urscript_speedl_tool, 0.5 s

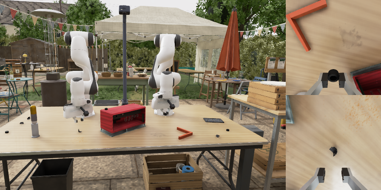R -424 436 1279, 1 100 1, -68 1 -74, 32. L 165 385 1322, 1 100 -1, -93 0 -36, 20. Camera 1281, 0 19 98, 100 -2 0

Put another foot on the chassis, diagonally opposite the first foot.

speedl(in_tool([0.003, 0.005, 0.040, 0.00, 0.00, 0.00]), a=5) # right
rq_move(152) # right
speedl(in_tool([-0.140, 0.129, -0.092, 0.00, -0.02, -0.52]), a=5) # left
rq_move(201) # left
